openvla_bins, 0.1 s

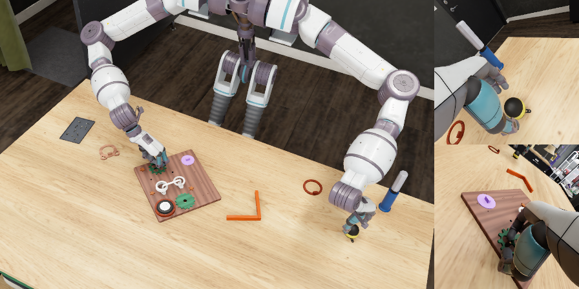R -259 79 1798, -3 71 71, 85 39 -36, 10, tips 25 36 133, 26 80 135, 9 54 92. L 506 290 1577, -5 69 72, -82 38 -42, 72, tips 21 -12 153, 30 -104 155, 6 -105 154. Base. Camera 2149, 5 -69 -72

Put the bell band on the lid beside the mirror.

128 127 127 128 128 128 21 128 128 128 128 128 128 128 128 128 128 129 129 128 128 128 155 128 128 128 128 128 128 128 128 128 128 128 128
